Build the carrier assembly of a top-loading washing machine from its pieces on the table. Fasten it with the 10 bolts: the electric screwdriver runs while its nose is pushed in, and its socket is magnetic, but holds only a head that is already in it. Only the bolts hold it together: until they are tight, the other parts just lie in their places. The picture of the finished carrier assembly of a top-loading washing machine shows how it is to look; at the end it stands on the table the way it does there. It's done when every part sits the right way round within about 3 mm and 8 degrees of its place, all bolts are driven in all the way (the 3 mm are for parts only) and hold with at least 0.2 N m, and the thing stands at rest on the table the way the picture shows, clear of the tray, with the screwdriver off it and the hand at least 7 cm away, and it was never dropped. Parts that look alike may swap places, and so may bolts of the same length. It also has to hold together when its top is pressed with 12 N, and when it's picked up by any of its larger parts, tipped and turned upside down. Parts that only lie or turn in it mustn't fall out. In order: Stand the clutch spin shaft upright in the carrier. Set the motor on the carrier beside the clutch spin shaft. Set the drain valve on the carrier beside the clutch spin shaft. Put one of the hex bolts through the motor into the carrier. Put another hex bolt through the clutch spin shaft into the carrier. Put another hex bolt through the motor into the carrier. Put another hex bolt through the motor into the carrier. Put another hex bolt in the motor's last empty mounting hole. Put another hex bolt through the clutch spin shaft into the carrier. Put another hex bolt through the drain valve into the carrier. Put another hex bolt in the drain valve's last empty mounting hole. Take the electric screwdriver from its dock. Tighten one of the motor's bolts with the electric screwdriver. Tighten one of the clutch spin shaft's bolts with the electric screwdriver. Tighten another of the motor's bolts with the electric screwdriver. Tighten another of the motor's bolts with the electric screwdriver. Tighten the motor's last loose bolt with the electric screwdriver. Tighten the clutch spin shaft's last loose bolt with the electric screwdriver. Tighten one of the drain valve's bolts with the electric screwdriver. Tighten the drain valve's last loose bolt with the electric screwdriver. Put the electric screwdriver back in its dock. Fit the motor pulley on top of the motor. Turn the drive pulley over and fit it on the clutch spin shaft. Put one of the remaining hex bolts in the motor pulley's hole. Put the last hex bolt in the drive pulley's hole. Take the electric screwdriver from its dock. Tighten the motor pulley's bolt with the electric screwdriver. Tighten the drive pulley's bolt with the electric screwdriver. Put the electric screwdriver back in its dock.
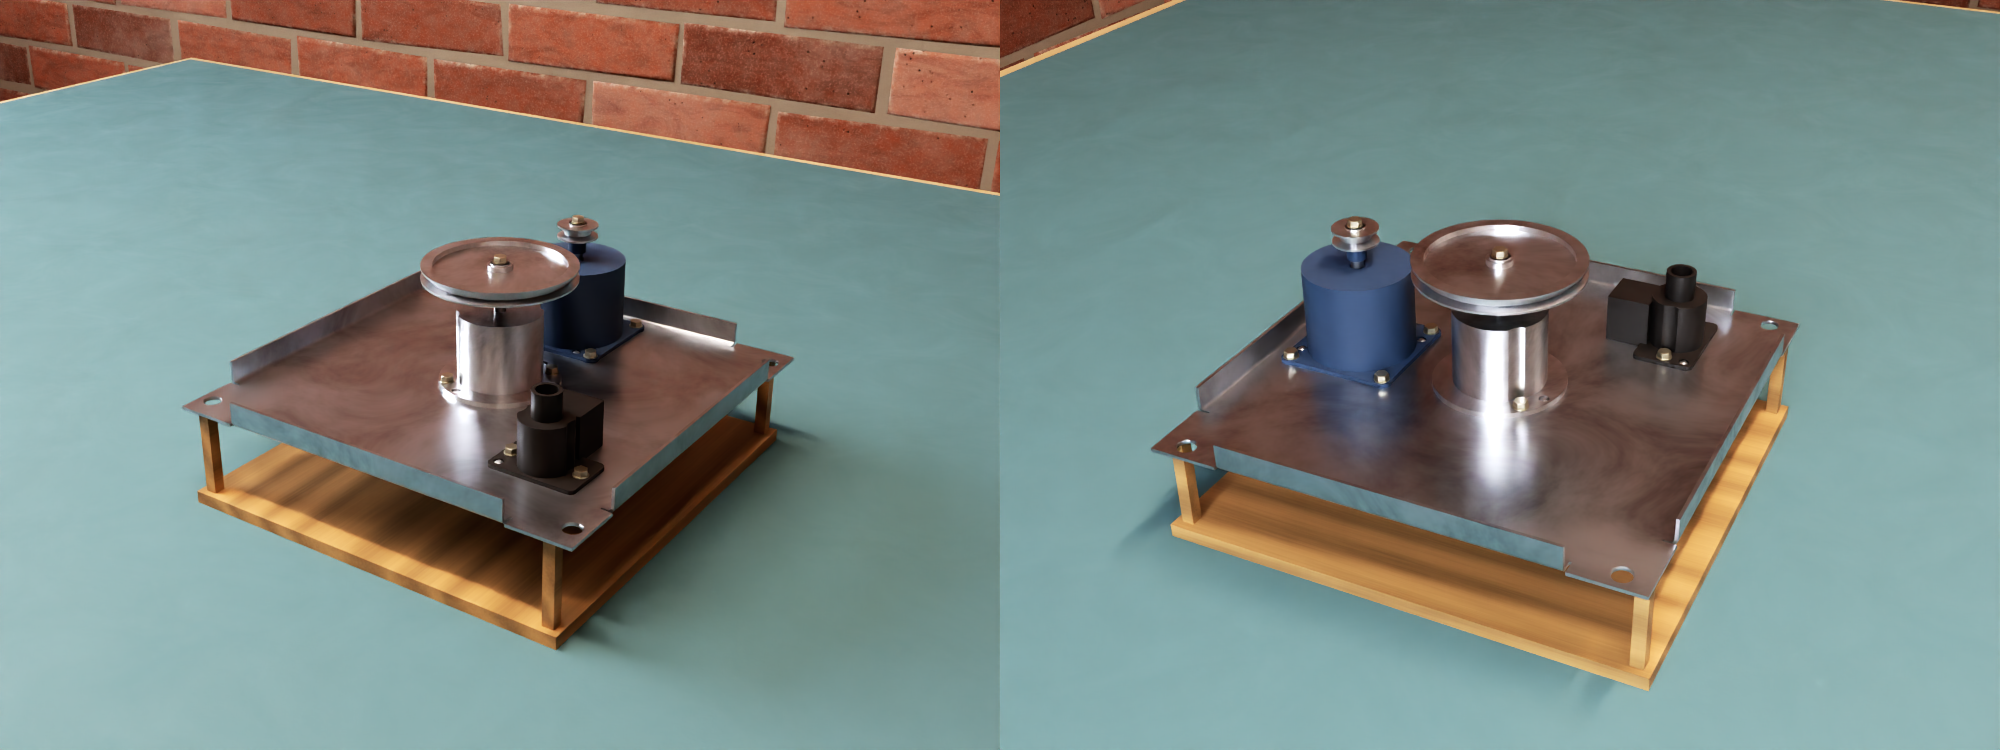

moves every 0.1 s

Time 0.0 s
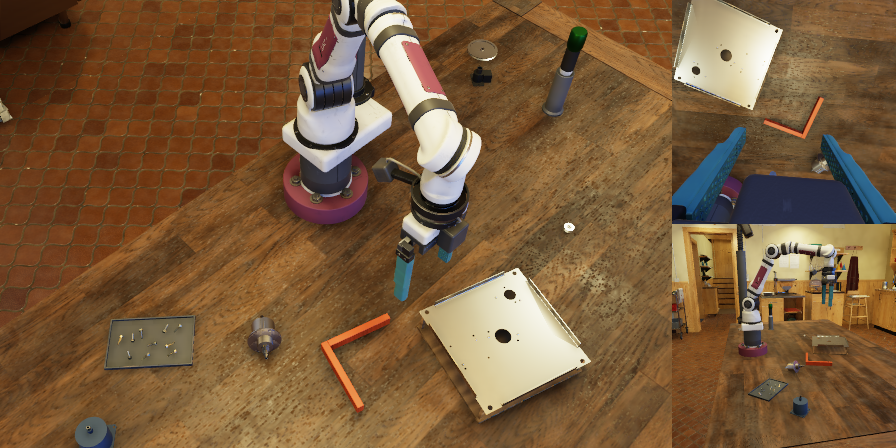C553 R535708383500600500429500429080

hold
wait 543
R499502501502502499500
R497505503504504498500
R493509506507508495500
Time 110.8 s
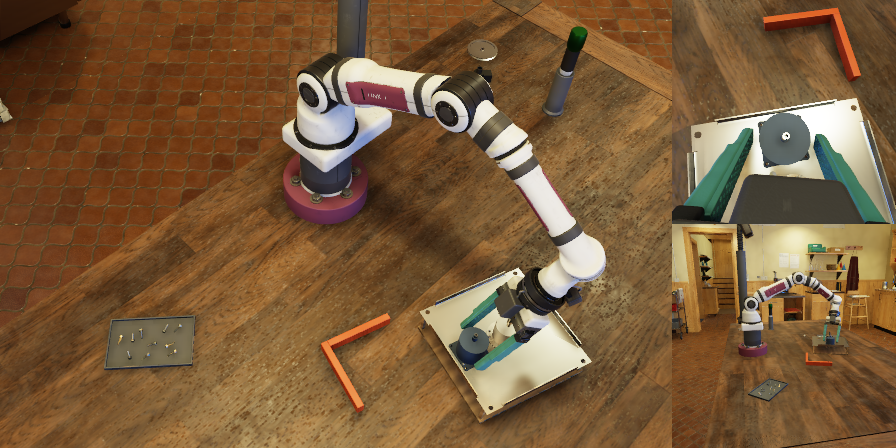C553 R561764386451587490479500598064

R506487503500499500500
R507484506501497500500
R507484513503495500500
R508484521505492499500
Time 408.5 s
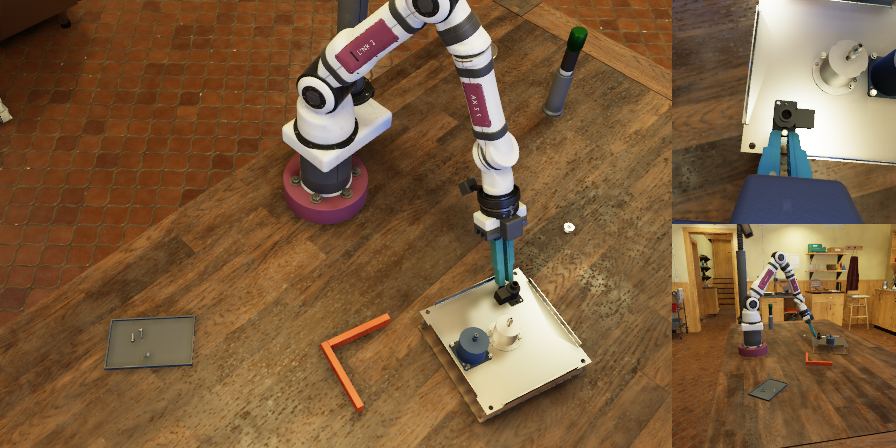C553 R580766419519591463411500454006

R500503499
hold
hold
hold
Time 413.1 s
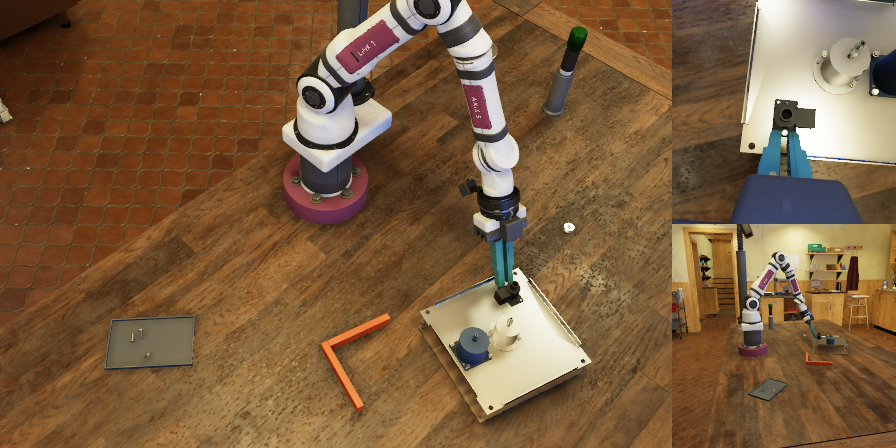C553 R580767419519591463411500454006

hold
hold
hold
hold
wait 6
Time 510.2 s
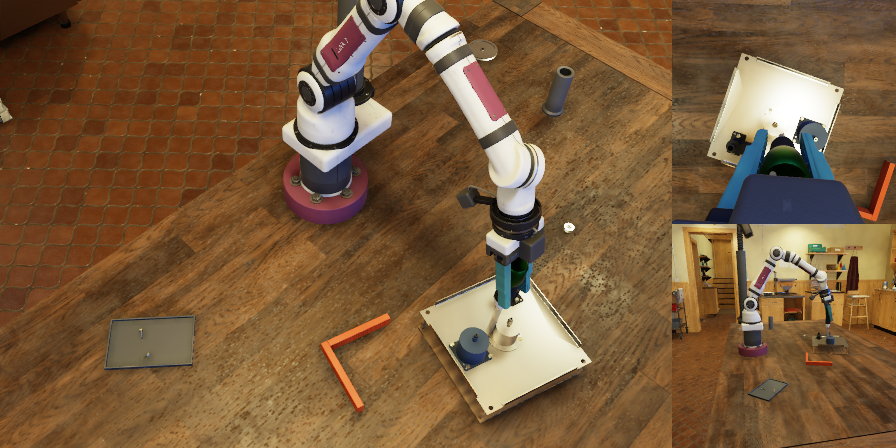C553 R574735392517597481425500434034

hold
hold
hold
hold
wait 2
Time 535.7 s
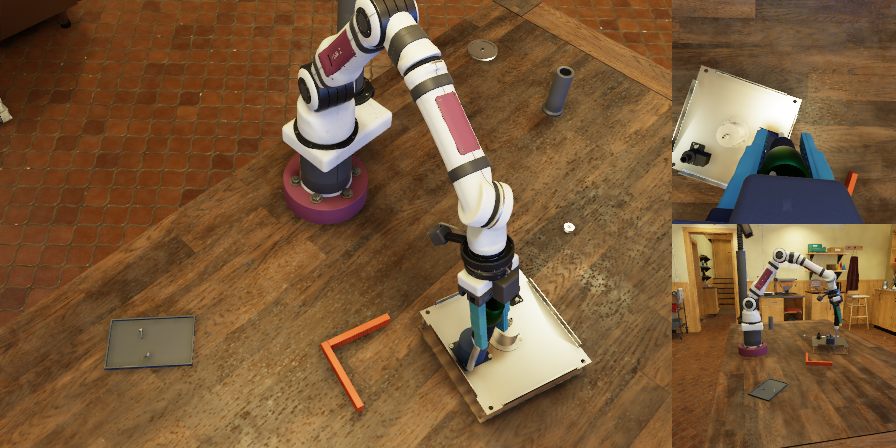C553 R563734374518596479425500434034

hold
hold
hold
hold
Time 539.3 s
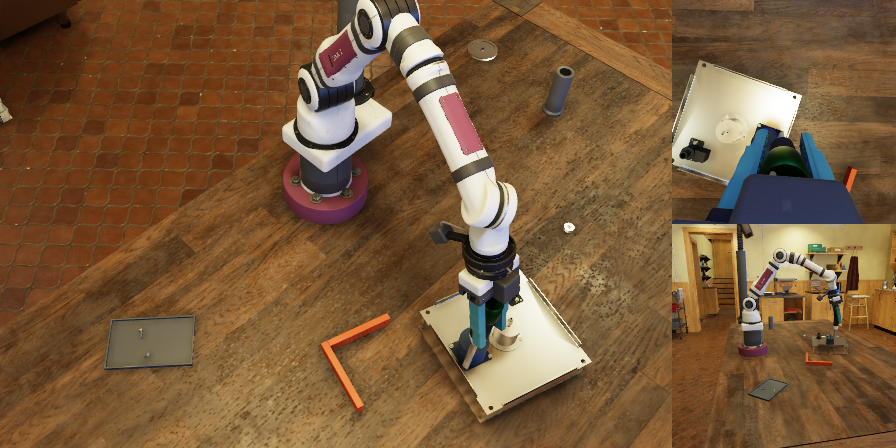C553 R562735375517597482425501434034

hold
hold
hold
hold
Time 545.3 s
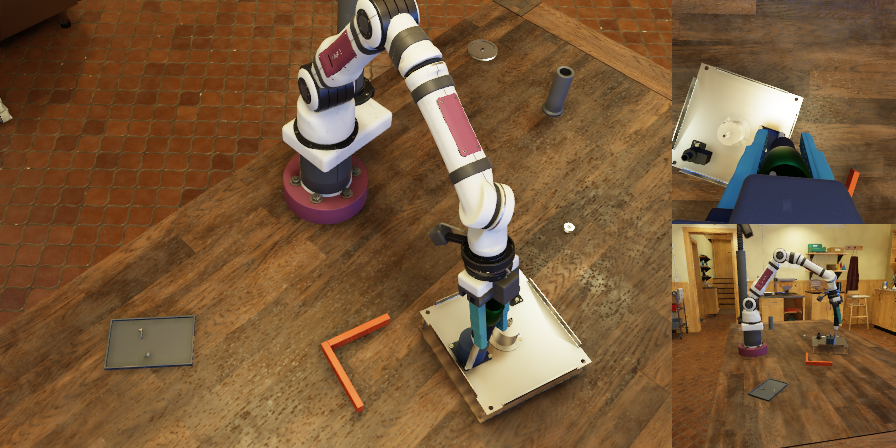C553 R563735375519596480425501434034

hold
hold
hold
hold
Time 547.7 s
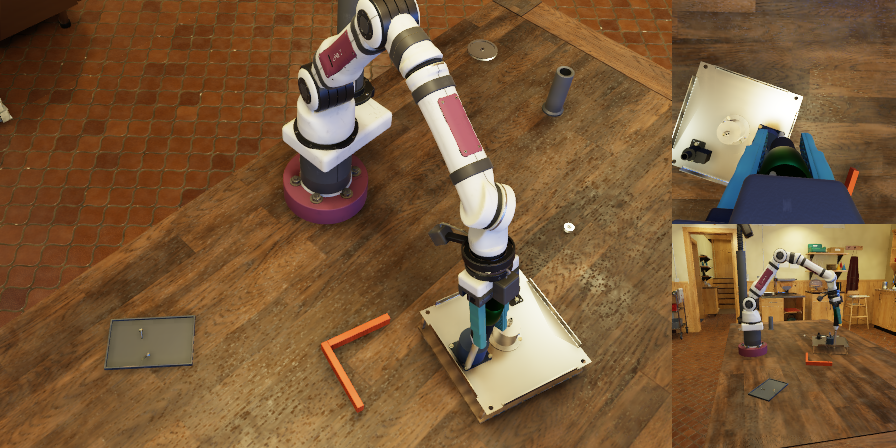C553 R563735375519596481425502434034

hold
hold
hold
hold
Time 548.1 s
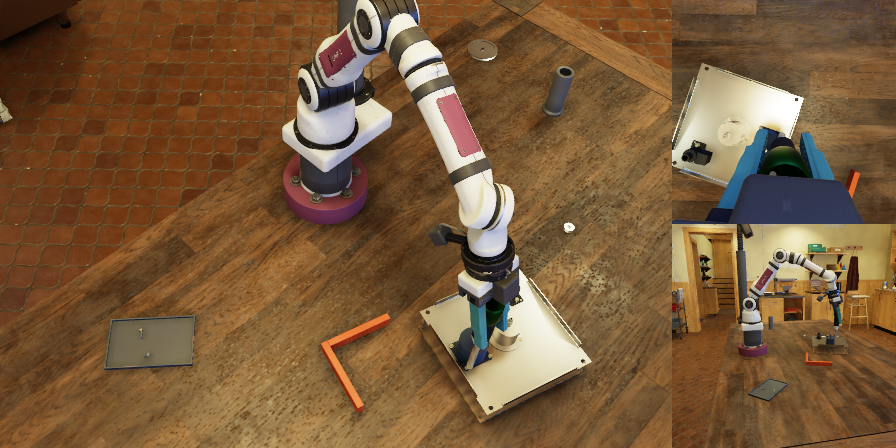C553 R563735375519596481425502434034

hold
hold
hold
hold
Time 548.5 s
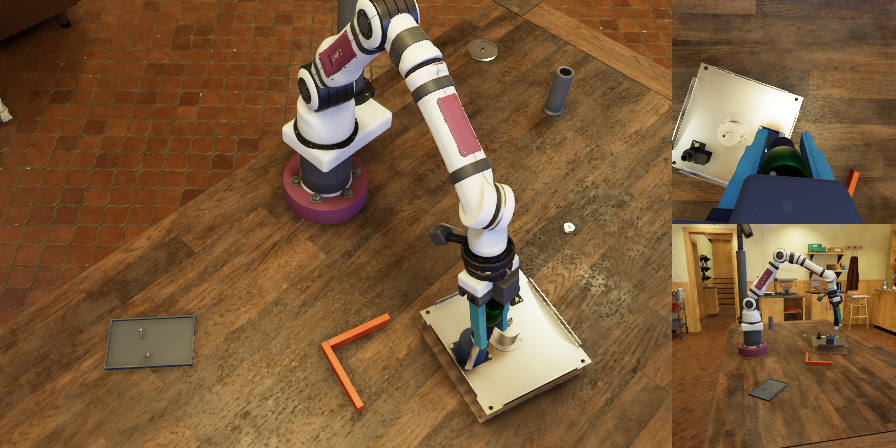C553 R563735375519596480425501434034

hold
hold
hold
hold
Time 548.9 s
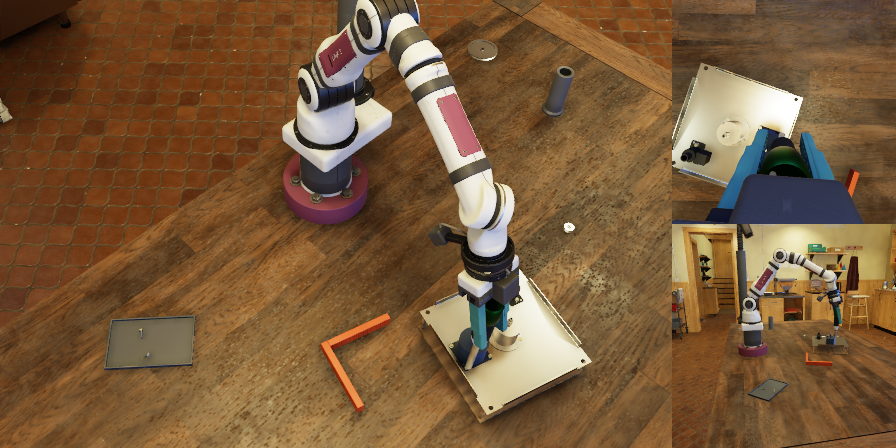C553 R563735375519596480425501434034

hold
hold
hold
hold
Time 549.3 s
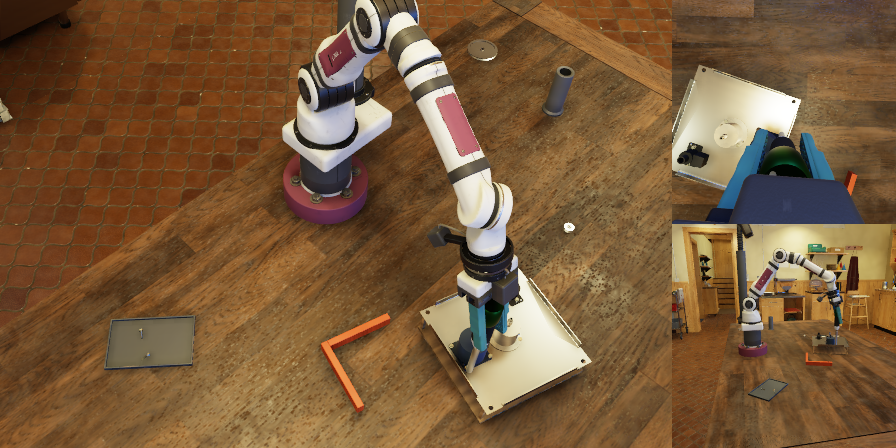C553 R562735374517596478425498434034

hold
hold
hold
hold
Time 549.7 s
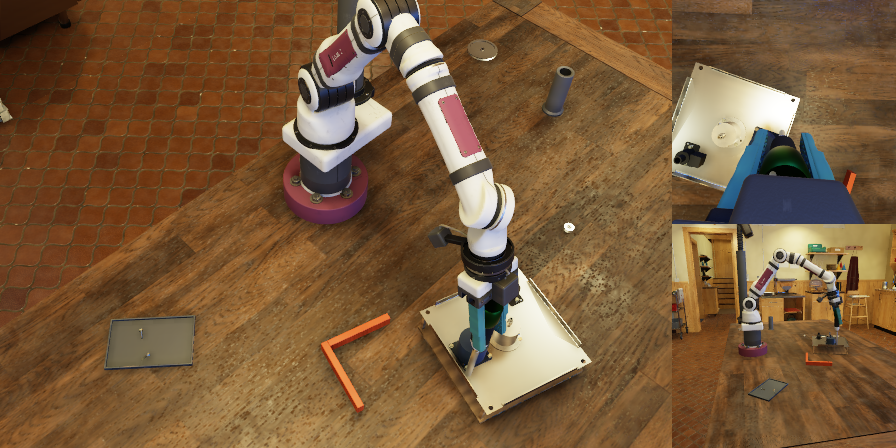C553 R562736374517596479425499434034

hold
hold
hold
hold
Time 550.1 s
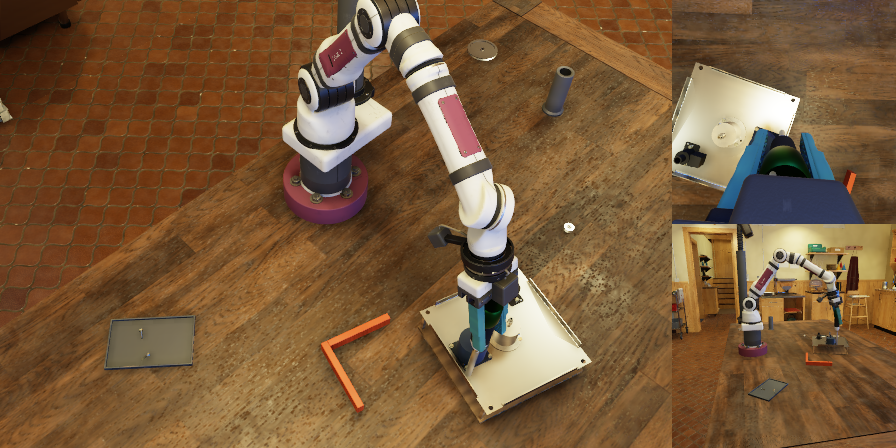C553 R562736374517596479425499434034

hold
hold
hold
hold
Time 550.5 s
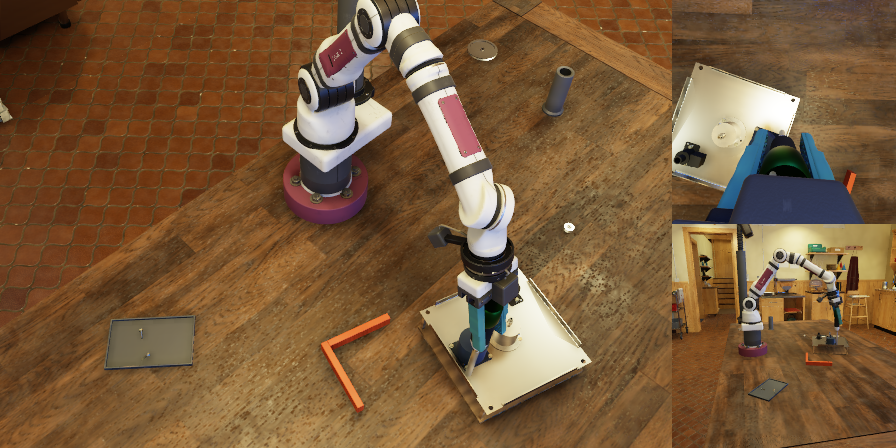C553 R562736374517596479425499434034

hold
hold
hold
hold
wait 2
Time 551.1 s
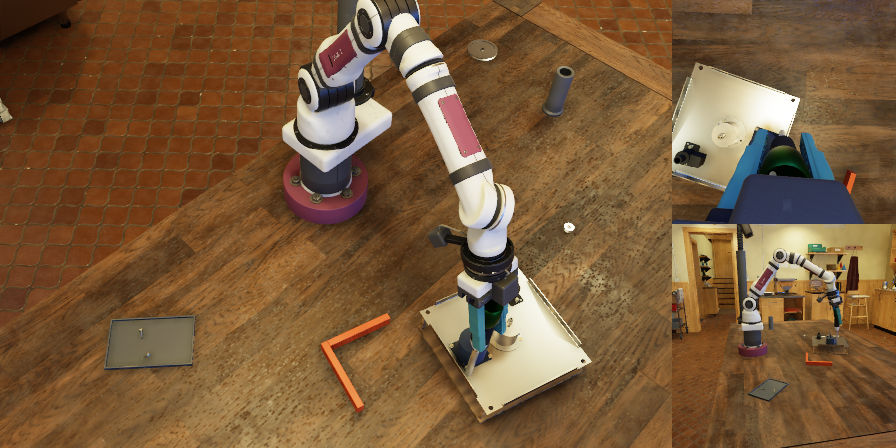C553 R562736375517596479425499434034

hold
hold
hold
hold
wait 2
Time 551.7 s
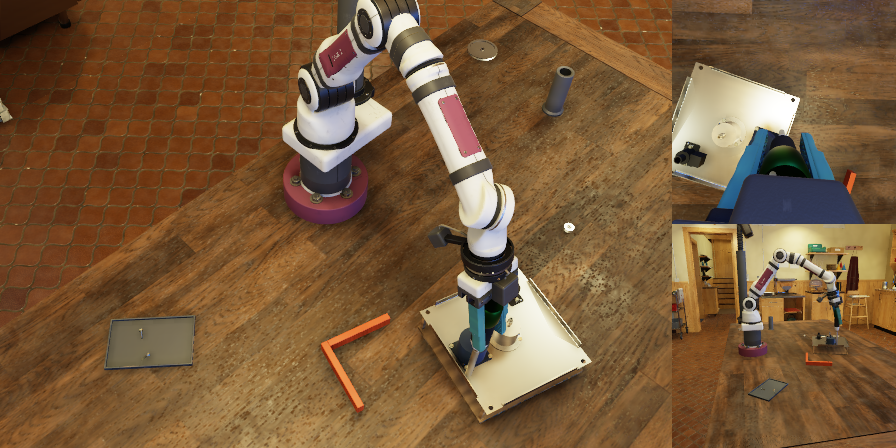C553 R562736375517596479425499434034

hold
hold
hold
hold
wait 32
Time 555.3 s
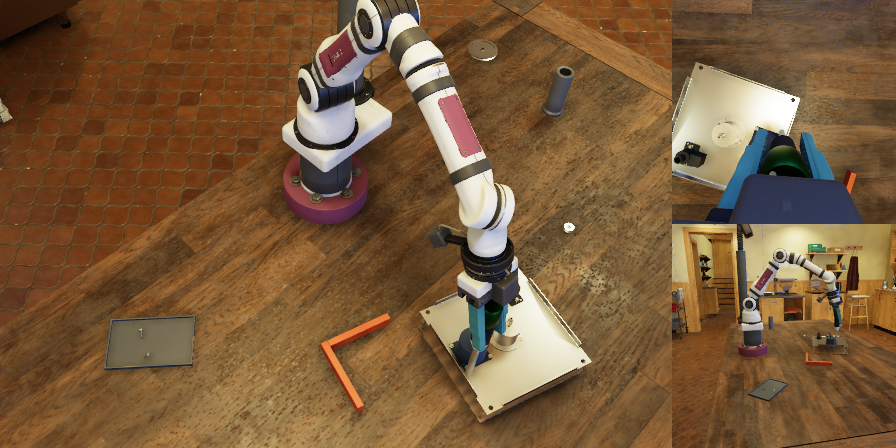C553 R562736375517596479425499434034

hold
hold
hold
hold
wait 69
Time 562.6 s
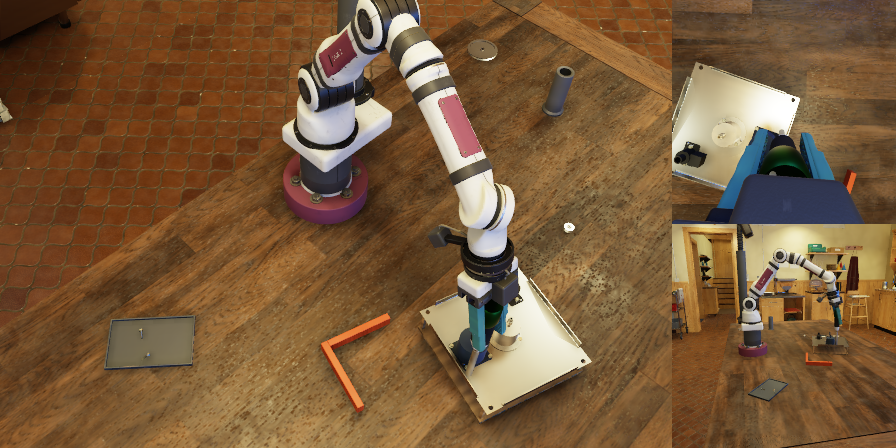C553 R562736375517596479425499434034

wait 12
R500502502
R500501501
R500500500
R501500500
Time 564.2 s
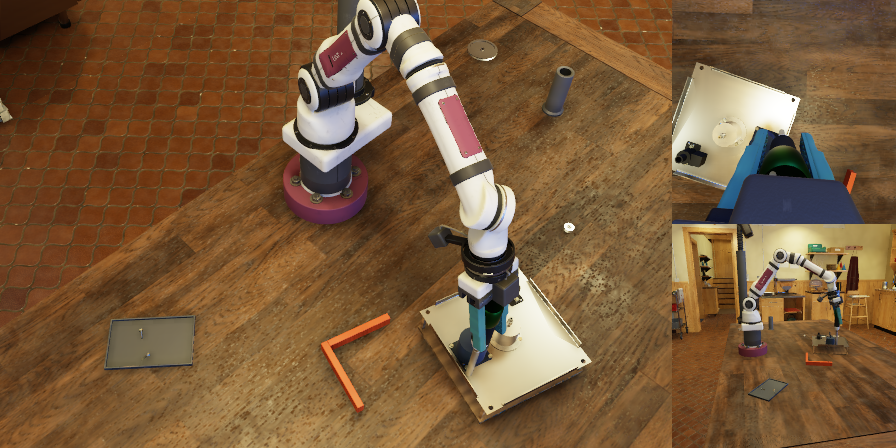C553 R562736374517596480425500434034

R501498500
R501495500
R501493499
R502492499
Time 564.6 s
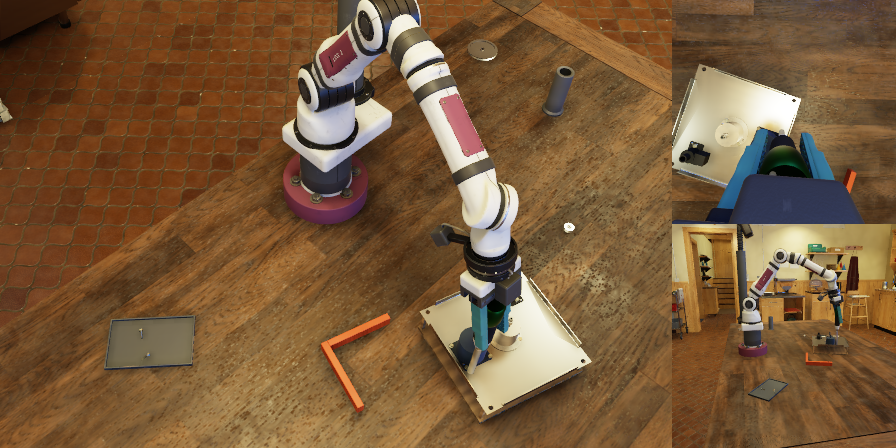C553 R563734374517597481425500434034

R503491500
R503492501
R502494501
R501496500
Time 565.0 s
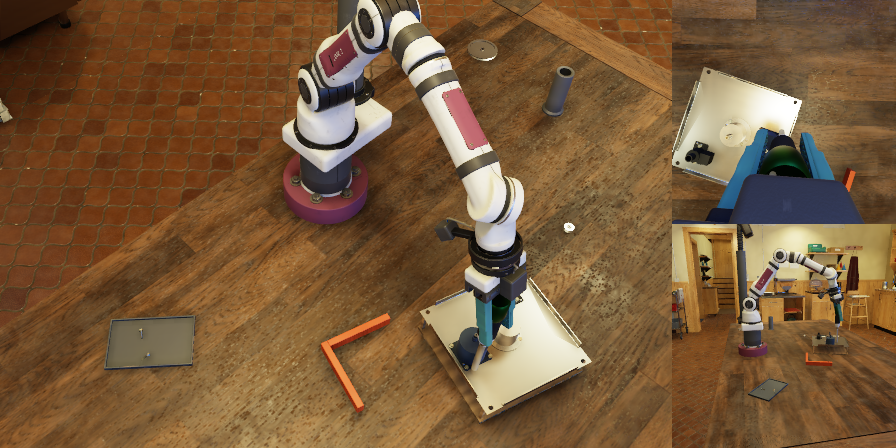C553 R564731374517597480425500434034

hold
R500499500
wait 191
R499499500
R498500501
R497501501501500501500
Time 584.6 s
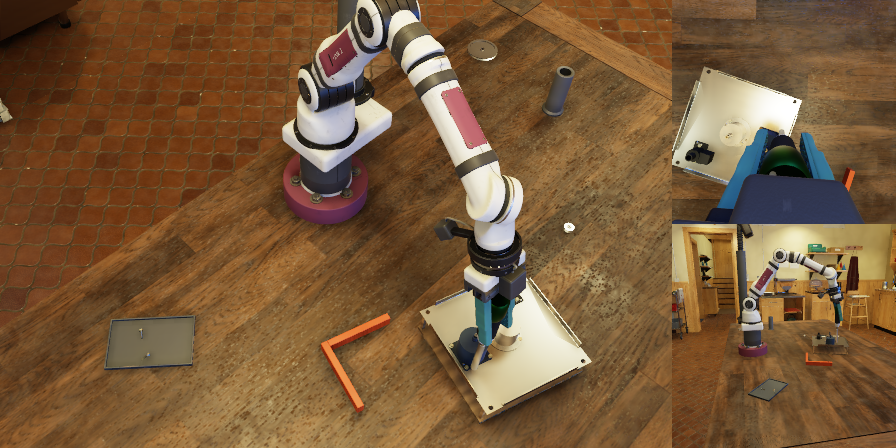C553 R564731375517597480425500434034

R496501501
R495502501501500501500
R496502502501500501500
hold
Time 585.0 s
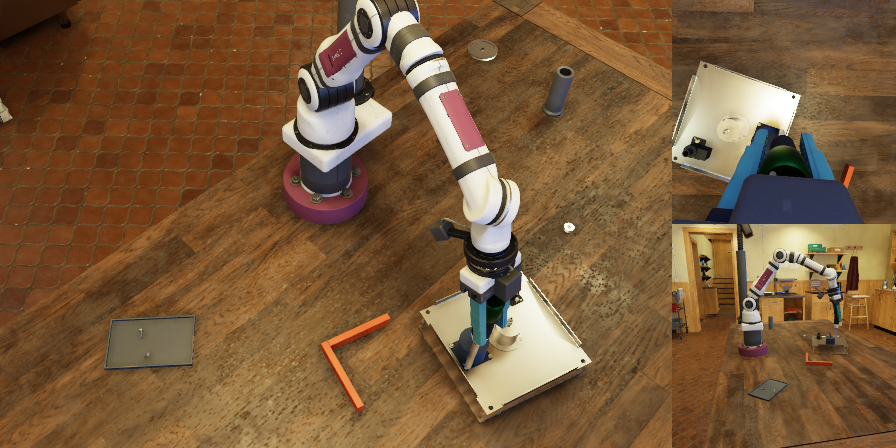C553 R562732375516597482425500434034

R499500501
R500500501
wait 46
R500500500
hold
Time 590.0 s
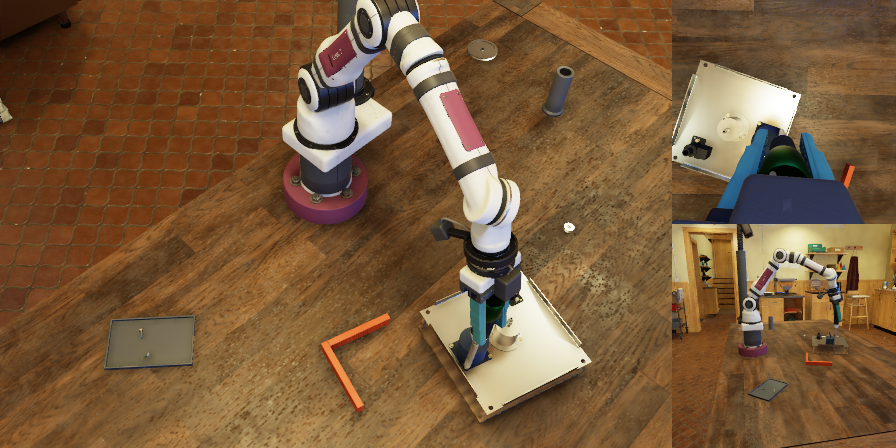C553 R562733375516597482425500434034

R500502500
R500503501
R500504501
R500503501
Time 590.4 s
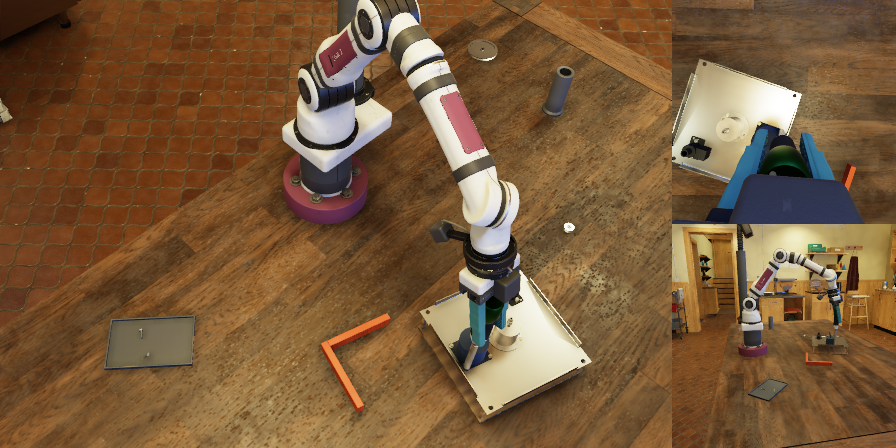C553 R562734376516597482425500434034

R500503500
R500505500
R500504500
hold
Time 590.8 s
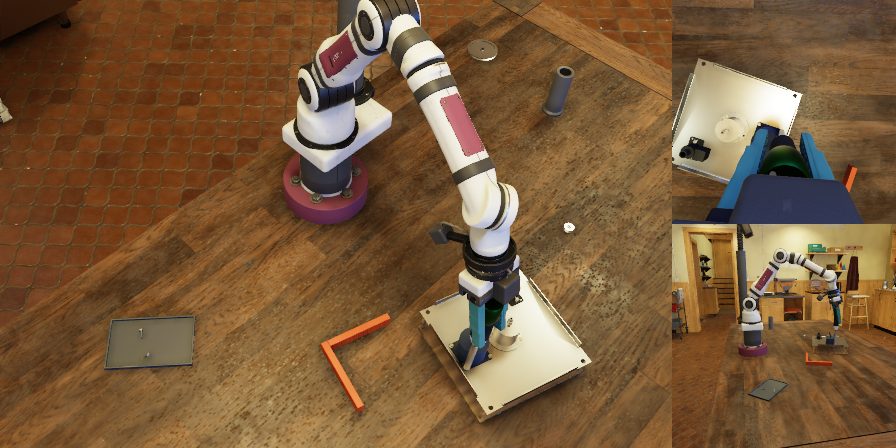C553 R562735376516597482425500434034

R500503500
R500503500
hold
hold
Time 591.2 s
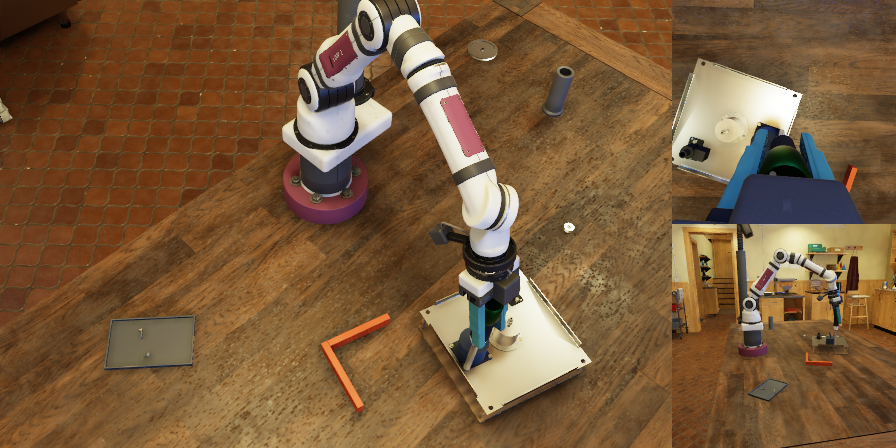C553 R562735376516597482425500434034

R500503500
R500504500
hold
hold
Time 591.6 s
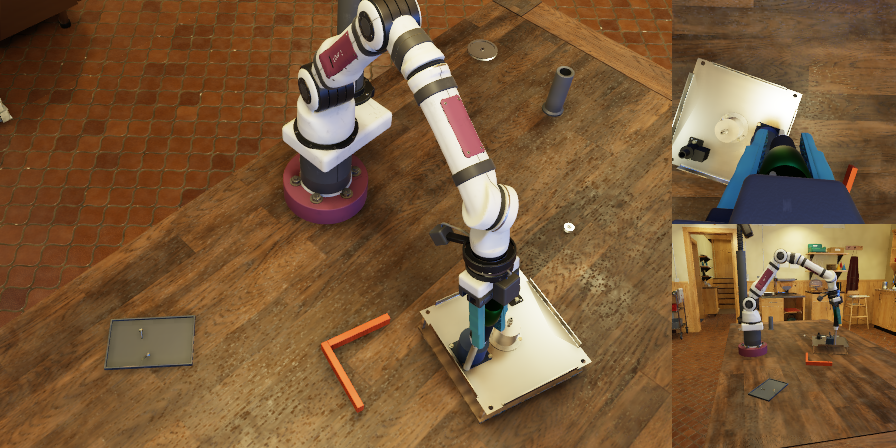C553 R562736376516597482425500434034

hold
hold
R500504500
hold
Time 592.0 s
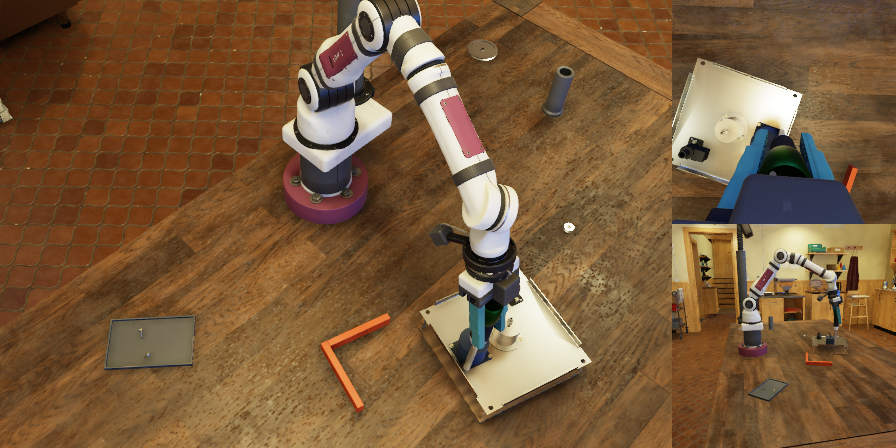C553 R562736376516597482425500434034

hold
hold
hold
hold
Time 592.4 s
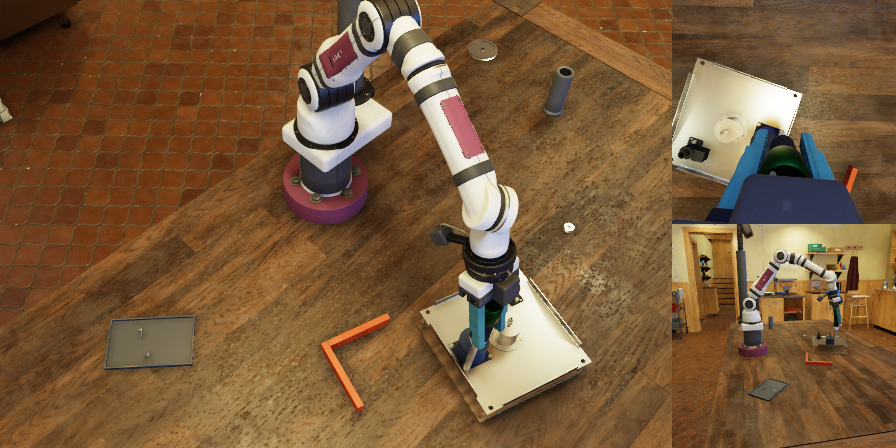C553 R562736376516597482425500434034

R499504500
hold
hold
hold
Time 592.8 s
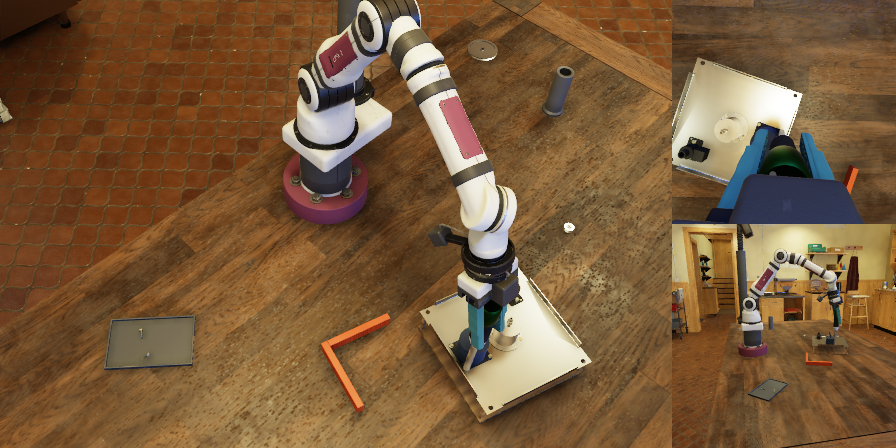C553 R562736375516597482425500434034

hold
hold
hold
hold
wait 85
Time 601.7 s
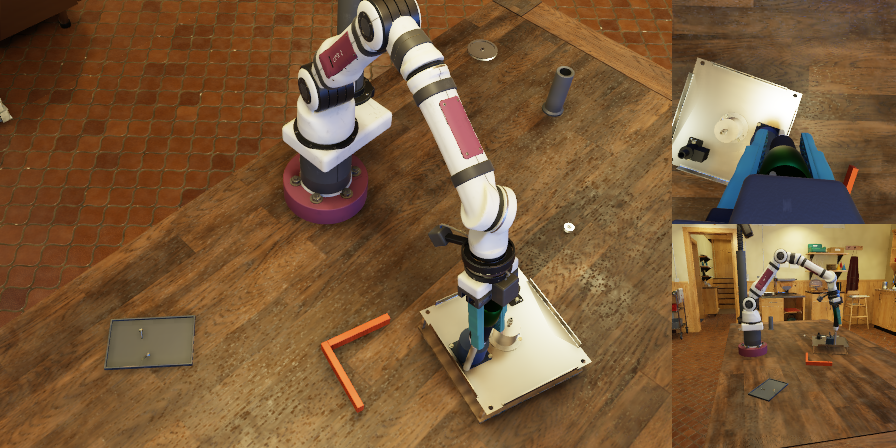C553 R562736375516597482425500434034

hold
hold
hold
hold
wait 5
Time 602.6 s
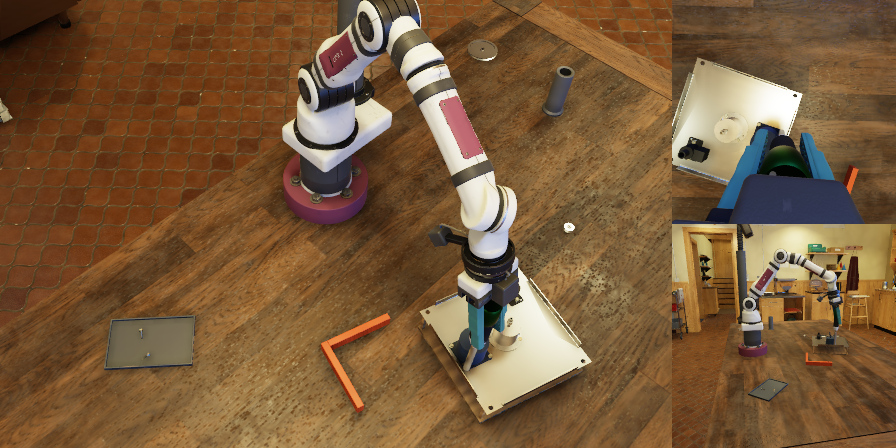C553 R562736375516597482425500434034

hold
hold
hold
hold
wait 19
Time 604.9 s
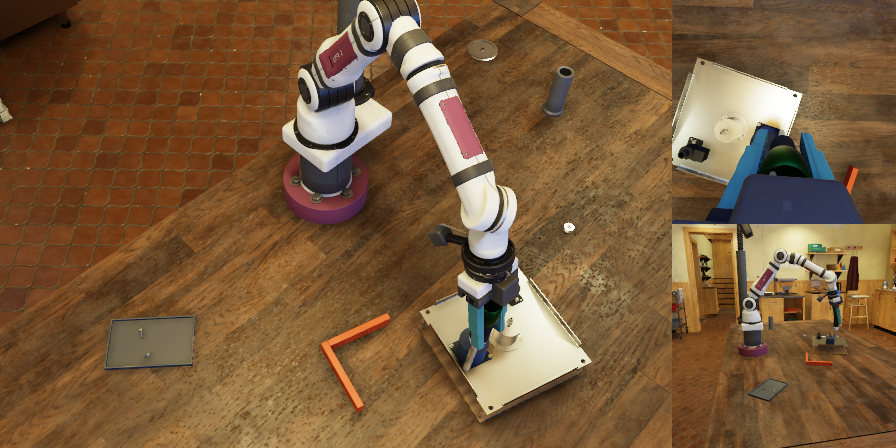C553 R562736375516597482425500434034

hold
hold
hold
hold
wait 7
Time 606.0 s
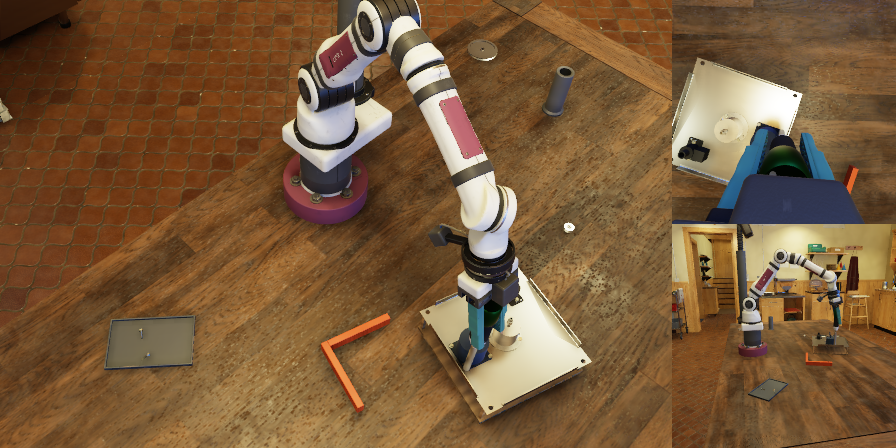C553 R562736375516597482425500434034

hold
hold
hold
hold
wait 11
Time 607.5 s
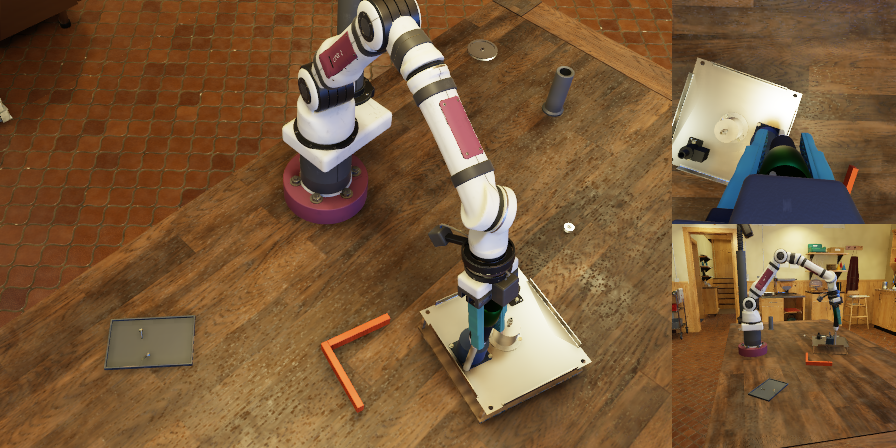C553 R562736375516597482425500434034

hold
hold
hold
hold
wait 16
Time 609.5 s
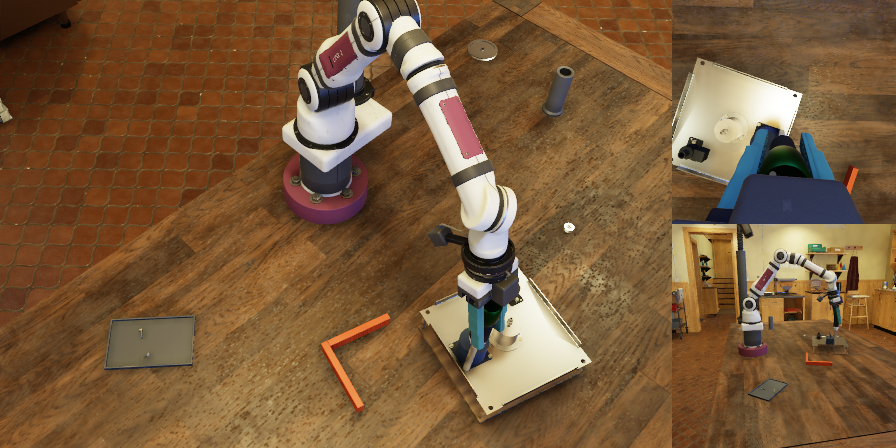C553 R562736375516597482425500434034

hold
hold
hold
hold
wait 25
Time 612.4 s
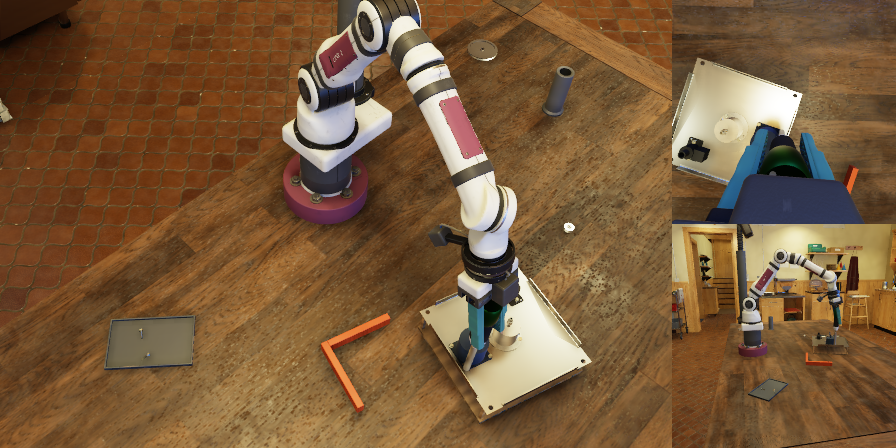C553 R562736375516597482425500434034

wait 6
R500503500
R500502500
R500499500
R500496500
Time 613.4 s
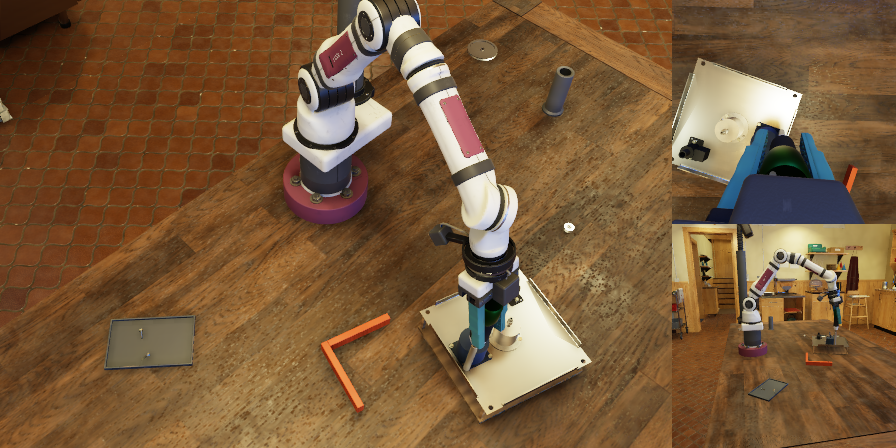C553 R562735375516597482425500434034

R501492499
R503485498
R507481498
R512481499
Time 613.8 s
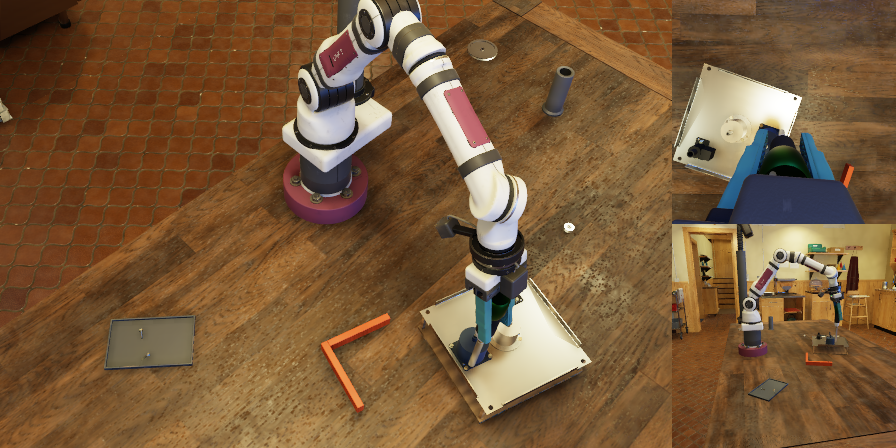C553 R564730375515597482425500434034

R516484502
R518490507
R516498510
R511506511
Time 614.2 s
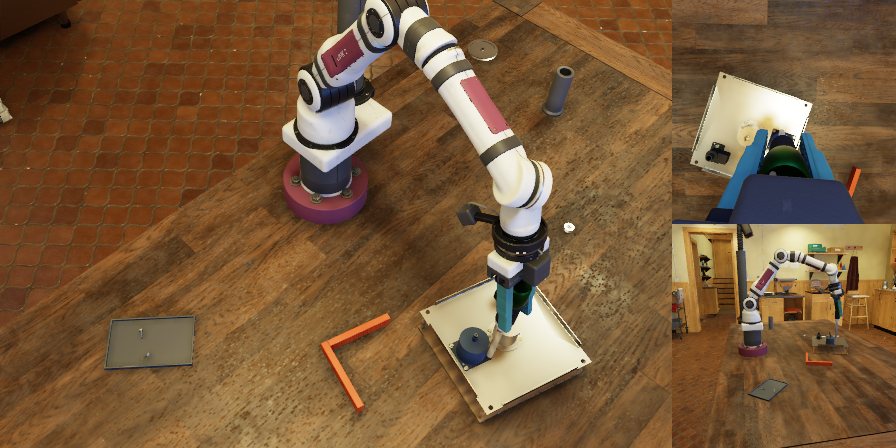C553 R571727378515597482425500434034

R507510510
R504511507
R501508505
R499505503
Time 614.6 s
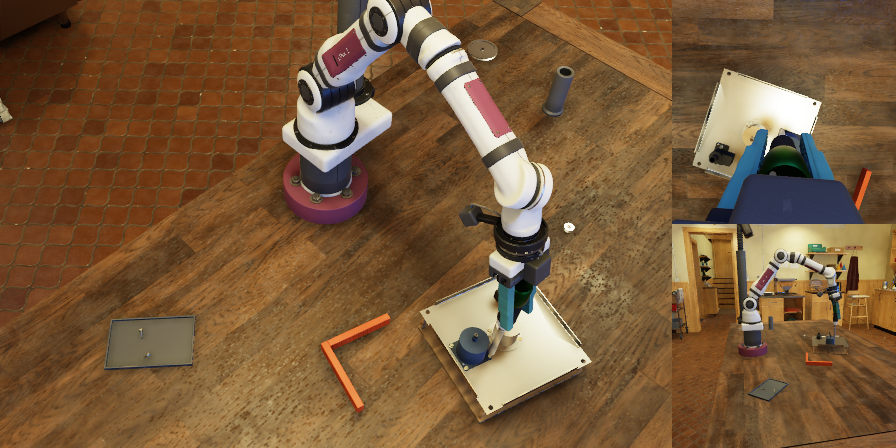C553 R572731381515597482425500434034

R499502501
hold
R500500500
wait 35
R500500500
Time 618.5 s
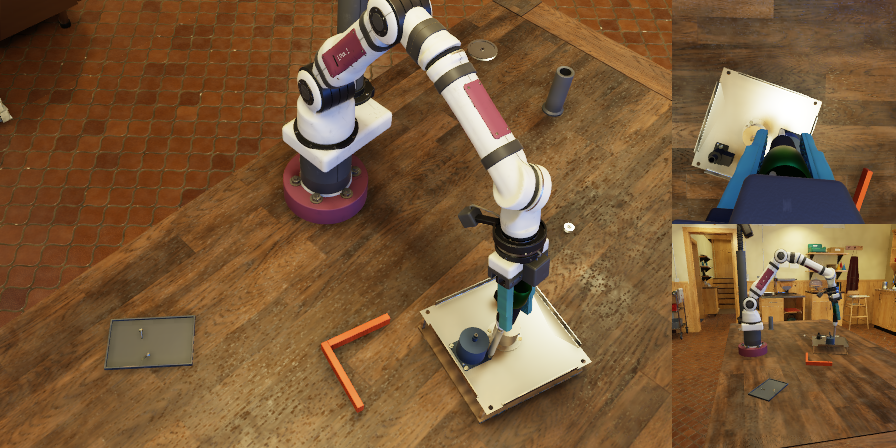C553 R572732381516597482425500434034

R500501500
R500502500
R501503500
R500504499
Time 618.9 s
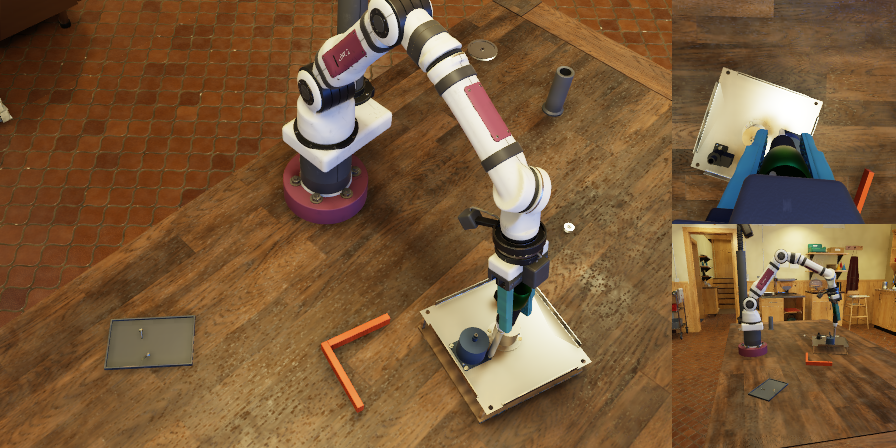C553 R572733381516597482425500434034

R500504499
R500503500
R500503500
R500504500
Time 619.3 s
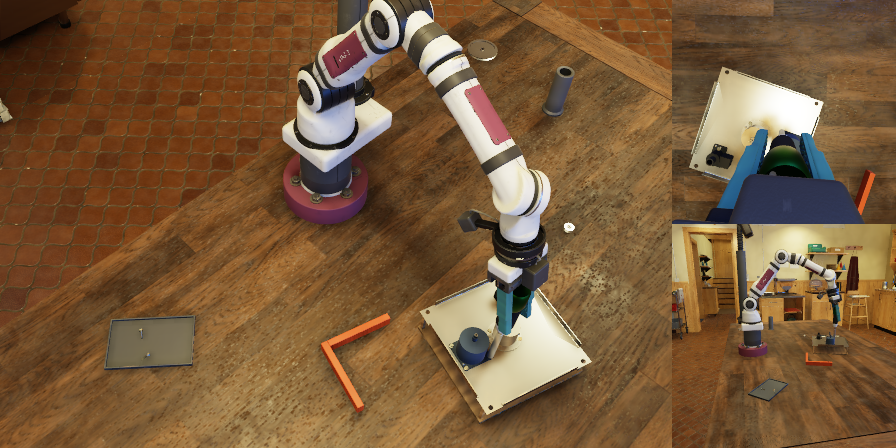C553 R572734381516597482425500434034

hold
R500503500
hold
R500503500
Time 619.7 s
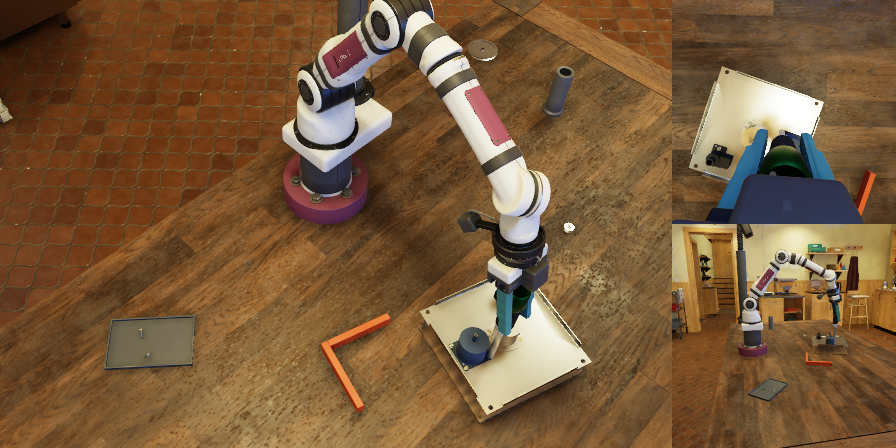C553 R572734381515597482425500434034

R500504500
hold
hold
hold
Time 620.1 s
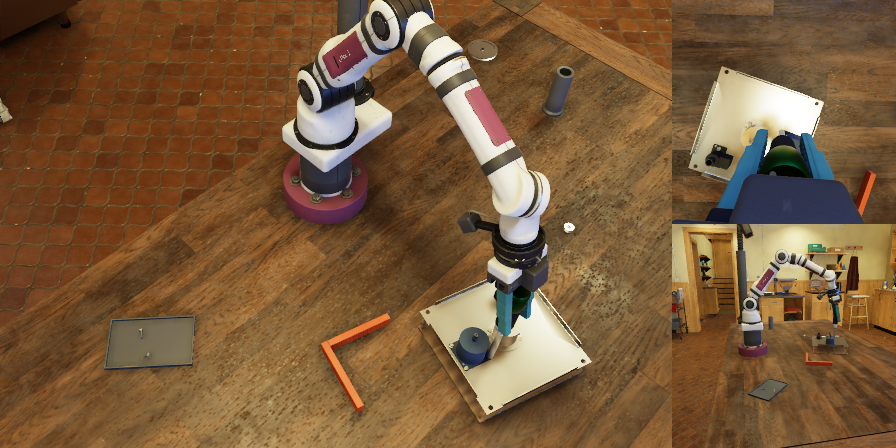C553 R572735381515597482425500434034

hold
R500503500
hold
hold
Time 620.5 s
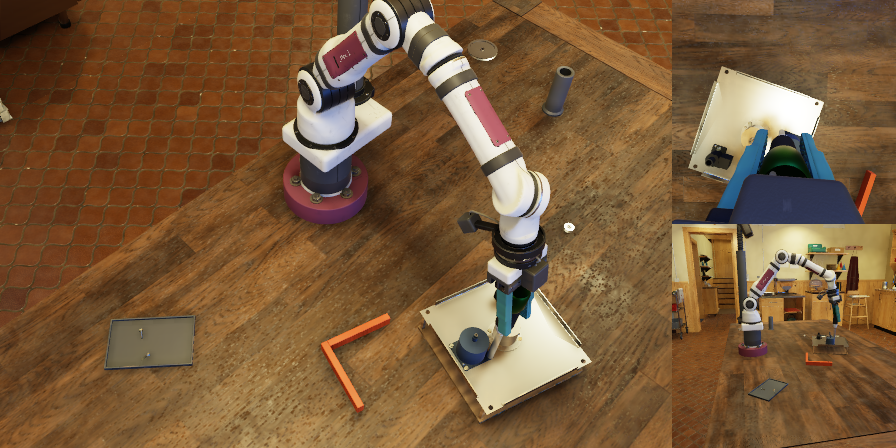C553 R572735381515597482425500434034

R500503500
R500504500
hold
hold
